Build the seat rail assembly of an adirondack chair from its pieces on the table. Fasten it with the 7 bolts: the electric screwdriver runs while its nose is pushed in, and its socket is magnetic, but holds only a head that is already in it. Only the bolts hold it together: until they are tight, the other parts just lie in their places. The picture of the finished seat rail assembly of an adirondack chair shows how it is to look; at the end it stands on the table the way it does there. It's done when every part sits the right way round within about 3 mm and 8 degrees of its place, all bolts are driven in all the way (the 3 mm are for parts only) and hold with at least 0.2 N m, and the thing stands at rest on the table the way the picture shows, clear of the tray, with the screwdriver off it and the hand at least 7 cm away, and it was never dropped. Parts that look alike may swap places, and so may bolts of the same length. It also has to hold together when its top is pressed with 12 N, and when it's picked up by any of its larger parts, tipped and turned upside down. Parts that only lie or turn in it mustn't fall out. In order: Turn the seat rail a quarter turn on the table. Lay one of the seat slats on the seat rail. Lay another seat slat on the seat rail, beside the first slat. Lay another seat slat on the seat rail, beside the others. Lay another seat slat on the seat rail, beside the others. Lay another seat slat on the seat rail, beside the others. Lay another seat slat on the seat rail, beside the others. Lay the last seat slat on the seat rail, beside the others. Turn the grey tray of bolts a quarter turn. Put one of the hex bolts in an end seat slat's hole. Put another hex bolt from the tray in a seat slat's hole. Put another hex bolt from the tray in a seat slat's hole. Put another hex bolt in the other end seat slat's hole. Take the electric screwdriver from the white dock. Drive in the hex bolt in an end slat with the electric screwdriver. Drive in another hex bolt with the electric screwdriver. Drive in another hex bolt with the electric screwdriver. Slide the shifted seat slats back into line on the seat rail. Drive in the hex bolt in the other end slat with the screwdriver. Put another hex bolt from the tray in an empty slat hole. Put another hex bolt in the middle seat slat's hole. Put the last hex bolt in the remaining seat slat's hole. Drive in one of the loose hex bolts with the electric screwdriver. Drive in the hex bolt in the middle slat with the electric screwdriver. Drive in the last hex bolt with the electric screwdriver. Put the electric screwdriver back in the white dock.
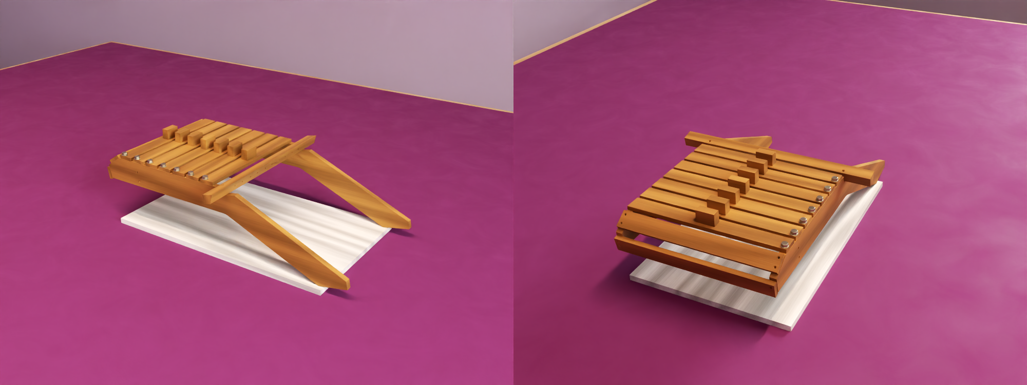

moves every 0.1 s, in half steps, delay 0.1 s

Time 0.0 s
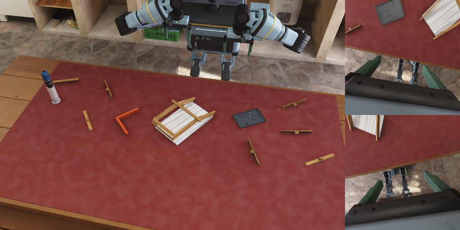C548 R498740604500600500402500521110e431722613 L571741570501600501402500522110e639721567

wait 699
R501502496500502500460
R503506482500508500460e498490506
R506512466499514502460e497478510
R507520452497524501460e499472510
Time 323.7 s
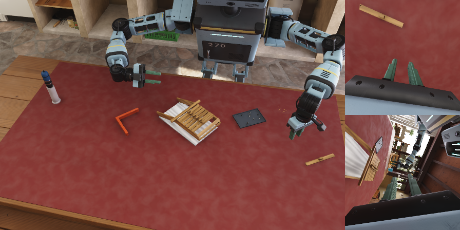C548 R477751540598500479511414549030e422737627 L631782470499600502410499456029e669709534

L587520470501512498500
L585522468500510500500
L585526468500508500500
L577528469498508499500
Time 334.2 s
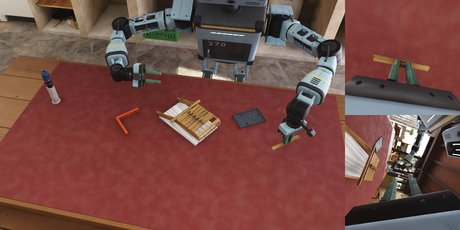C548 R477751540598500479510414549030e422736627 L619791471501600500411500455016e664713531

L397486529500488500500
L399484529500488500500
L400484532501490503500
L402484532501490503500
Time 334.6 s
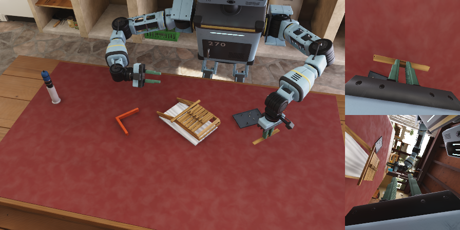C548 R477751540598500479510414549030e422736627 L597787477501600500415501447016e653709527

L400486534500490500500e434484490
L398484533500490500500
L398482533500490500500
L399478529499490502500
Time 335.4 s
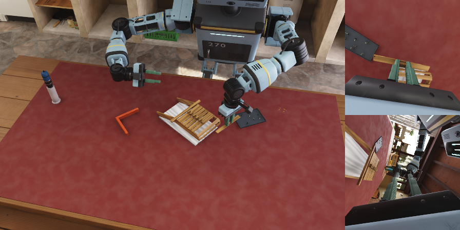C548 R477751540598500479510414549030e422737627 L554780491500600500424500435016e622705524

L405494523497494501500
L418506521499496502500
L436518518500496500500
L463528512
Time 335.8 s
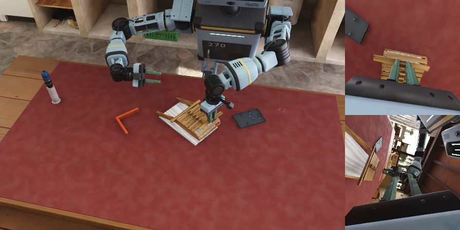C548 R477751540598500479510414549030e422737627 L535780496500600500427500432016e605708527

L488530505
L500520500499500502500
hold
hold
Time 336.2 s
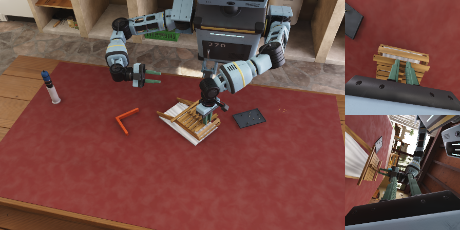C548 R477751540598500479511414549030e422737627 L532785497500600500427500431016e600711528

hold
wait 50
L497508497
L493514496500498500500
L494512498
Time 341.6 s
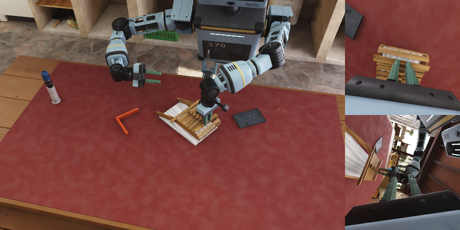C548 R477751540598500479511414549030e422737627 L532786497500600500427500432016e600712528

hold
hold
hold
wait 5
L500504500
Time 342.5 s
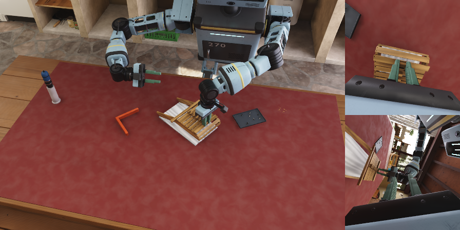C548 R477751540598500479511414549030e422737627 L531787497500600500428500431016e599713528

L500508500
L500510500
L499510502e497496501
hold
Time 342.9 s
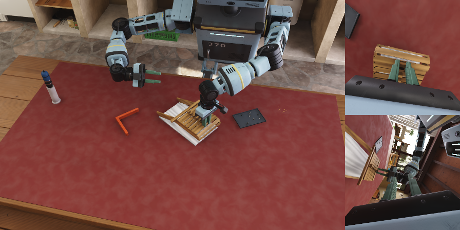C548 R477751540598500479511414549030e422737627 L531789497500600500428500431016e599714528

hold
hold
L502502501500500500515
L502502501500500500508
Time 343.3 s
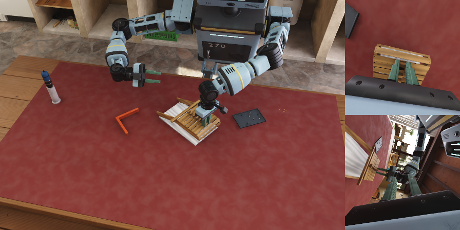C548 R477751540598500479511414549030e422738627 L531789497500600500428500431016e599713528

L500500500
hold
hold
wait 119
L500494500
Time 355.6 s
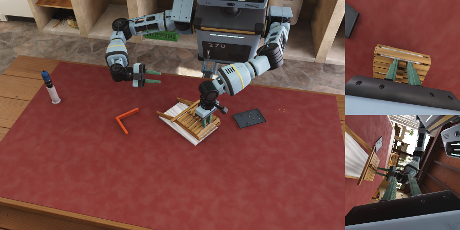C548 R477751540598500479511414549030e422738627 L531789497500600500428500431024e599713528

L500480500
L506462502500504500500
L515444505500514500500
L527440513500524500500
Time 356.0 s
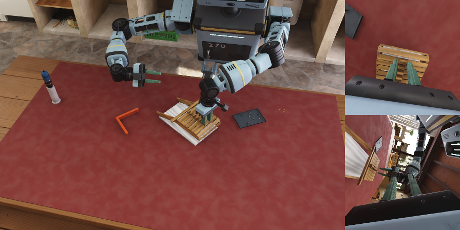C548 R477751540598500479510414549030e422738627 L532784497500600500426500433024e600711528

L545452522501536498500
L556468530501546498540
L559480531501552498540
L561488532501554498540e568478496
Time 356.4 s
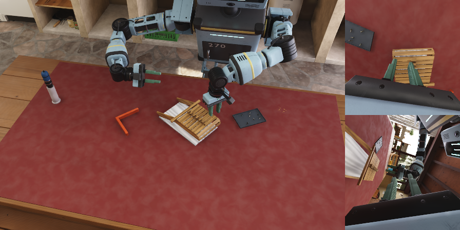C548 R477751540598500479510414549030e422738627 L542774503500600500410500457037e611703527

L562492530503554499540
L561494527503554499540
L561500525503556499536
L559500525501556498500e561496504
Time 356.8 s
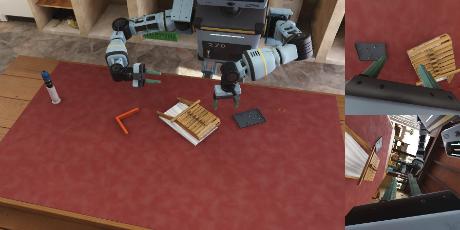C548 R477751540598500479511414549030e422737627 L555773509500600500400500497095e626699526

L557502526501556498500
L556502528503556499500
L557504526503556499500
L557510524501556498500e558506510
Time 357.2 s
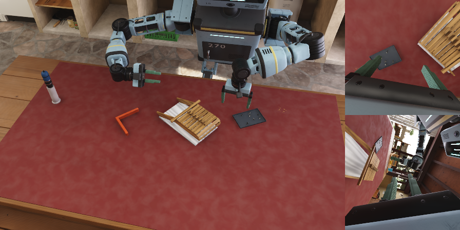C548 R477751540598500479511414549030e422738627 L568773514500600501408500539109e640700527

L555512525500554500500
L555516525502554501500
L555524525503554499500e553516512
L554534523501552498500
